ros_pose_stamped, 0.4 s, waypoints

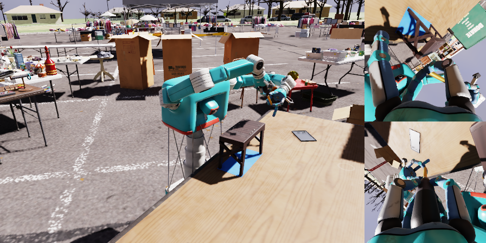R 431 96 353, 0 66 -76, -97 -20 -17, 28, tips 0 -21 122, 21 0 123, 0 21 122, -20 0 122. L 431 190 241, 0 -88 -47, 100 0 0, 0, tips 0 5 111, 84 0 117, 0 -5 111, -84 0 117. Base. Camera 1070 -1144 722, -67 64 -38, 70 71 -2
right_pose: {position: {x: 0.4311, y: 0.0959, z: 0.3531}, orientation: {x: -0.744, y: 0.569, z: 0.214, w: 0.277}}
right_gripper: {position: 0.0278}
right_thumb: {thumb_x: 0.0000, thumb_y: -0.0206, thumb_z: 0.1224}
right_index: {index_x: 0.0208, index_y: 0.0000, index_z: 0.1230}
right_middle: {middle_x: 0.0000, middle_y: 0.0206, middle_z: 0.1223}
right_ring: {ring_x: -0.0200, ring_y: 0.0000, ring_z: 0.1222}
left_pose: {position: {x: 0.4307, y: 0.1897, z: 0.2407}, orientation: {x: 0.606, y: 0.606, z: -0.364, w: 0.364}}
left_gripper: {position: 0.0000}
left_thumb: {thumb_x: 0.0000, thumb_y: 0.0053, thumb_z: 0.1106}
left_index: {index_x: 0.0841, index_y: 0.0000, index_z: 0.1170}
left_middle: {middle_x: 0.0000, middle_y: -0.0055, middle_z: 0.1105}
left_ring: {ring_x: -0.0839, ring_y: 0.0000, ring_z: 0.1169}
base: {forward: 0.0000, left: 0.0000, turn_left: 0.000}

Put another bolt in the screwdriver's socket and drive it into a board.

right_pose: {position: {x: 0.4310, y: 0.0982, z: 0.3504}, orientation: {x: -0.745, y: 0.567, z: 0.215, w: 0.279}}
right_gripper: {position: 0.0125}
right_thumb: {thumb_x: 0.0010, thumb_y: 0.0024, thumb_z: 0.1094}
right_index: {index_x: -0.0132, index_y: -0.0010, index_z: 0.1000}
right_middle: {middle_x: 0.0040, middle_y: -0.0114, middle_z: 0.1023}
right_ring: {ring_x: 0.0100, ring_y: -0.0015, ring_z: 0.1031}
left_pose: {position: {x: 0.4305, y: 0.1897, z: 0.2408}, orientation: {x: 0.606, y: 0.606, z: -0.364, w: 0.364}}
left_thumb: {thumb_x: 0.0000, thumb_y: 0.0035, thumb_z: 0.1086}
left_index: {index_x: 0.0842, index_y: 0.0000, index_z: 0.1169}
left_middle: {middle_x: 0.0000, middle_y: -0.0025, middle_z: 0.1076}
left_ring: {ring_x: -0.0840, ring_y: 0.0000, ring_z: 0.1168}
